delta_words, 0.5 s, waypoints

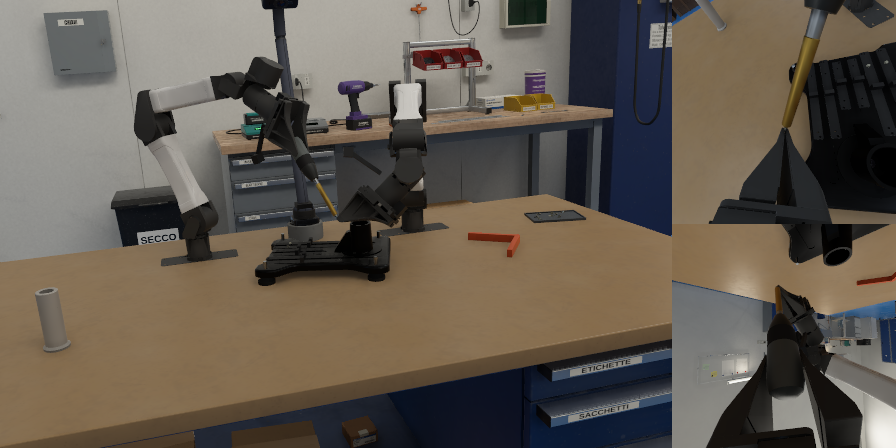R -97 205 1419, 68 48 -56, 56 17 81, 37. L -8 341 1334, -72 68 -11, 24 40 89, 1. Camera 1251, -2 26 97, 100 6 0

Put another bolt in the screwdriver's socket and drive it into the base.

R left 1 down 2 tipnear 10 ccw 18 tipleft 11 close 10 L left 2 away 1 tipaway 0 close 1
